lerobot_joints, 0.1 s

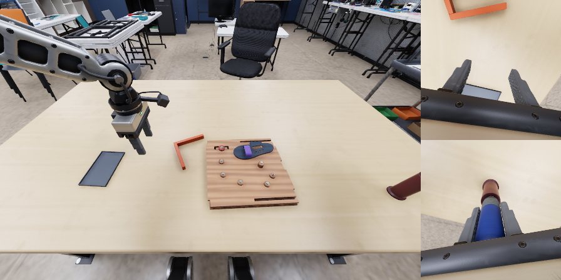R joints 93 93 -94 78 -90 89 -45, 329 -613 906, 0 0 -100, 50 -86 0, 32. L joints 128 33 -143 107 -64 56 141, 430 200 904, 0 0 -100, -100 -1 0, 64. Torso joints 369. Base. Head 0 47. Camera 120 0 1242, 68 0 -73, 0 -100 0
{"right_j1.pos": 93.2, "right_j2.pos": 92.9, "right_j3.pos": -94.5, "right_j4.pos": 78.3, "right_j5.pos": -89.9, "right_j6.pos": 88.8, "right_j7.pos": -44.7, "right_grip.pos": 29, "left_j1.pos": 128.0, "left_j2.pos": 33.1, "left_j3.pos": -143.4, "left_j4.pos": 106.9, "left_j5.pos": -63.7, "left_j6.pos": 55.8, "left_j7.pos": 140.6, "left_grip.pos": 58, "t1.pos": 369.2, "forward.pos": 0.0, "left.pos": 0.0, "turn_left.pos": 0.0, "pan.pos": 0.0, "tilt.pos": 46.9}

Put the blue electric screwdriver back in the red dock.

{"right_j1.pos": 93.1, "right_j2.pos": 92.8, "right_j3.pos": -94.5, "right_j4.pos": 78.2, "right_j5.pos": -89.9, "right_j6.pos": 88.6, "right_j7.pos": -44.7, "right_grip.pos": 51, "left_j1.pos": 128.0, "left_j2.pos": 33.1, "left_j3.pos": -143.4, "left_j4.pos": 106.9, "left_j5.pos": -63.7, "left_j6.pos": 55.8, "left_j7.pos": 140.6, "left_grip.pos": 58, "t1.pos": 369.3, "forward.pos": -0.2, "left.pos": 0.0, "turn_left.pos": 0.0, "pan.pos": 0.0, "tilt.pos": 46.9}
